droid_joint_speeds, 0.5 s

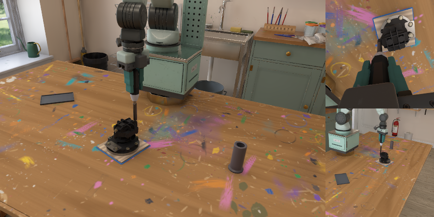R joints -13 26 -2 122 3 31 -62, 388 53 210, 0 1 -100, 95 -32 0, 30. Camera 1057 463 545, -80 -37 -47, -43 90 3

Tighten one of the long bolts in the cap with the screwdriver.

[0.00, 0.01, 0.00, 0.00, 0.00, -0.02, 0.00, 1.00]
